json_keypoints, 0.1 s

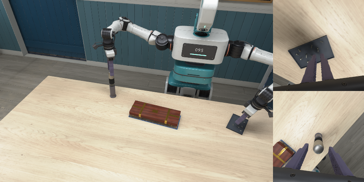R 275 -543 215, 0 0 -100, -87 -49 0, 65. L 384 292 48, -16 -20 -97, 79 -61 0, 13. Base. Camera 1331 -130 938, -76 -17 -62, -22 97 0
{"right": {"points": [274.8, -543.7, 335.4, 312.0, -522.5, 215.5, 237.4, -564.2, 215.4]}, "left": {"points": [403.6, 316.3, 164.2, 397.1, 281.7, 48.3, 371.0, 302.0, 48.4]}, "base": [0.0, 0.0, 0.000]}

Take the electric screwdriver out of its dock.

{"right": {"points": [275.7, -543.5, 305.4, 310.8, -523.5, 185.5, 240.6, -562.8, 185.4]}, "left": {"points": [403.7, 316.3, 164.2, 396.9, 281.9, 48.3, 371.3, 301.9, 48.4]}, "base": [-0.1, 0.0, 0.000]}
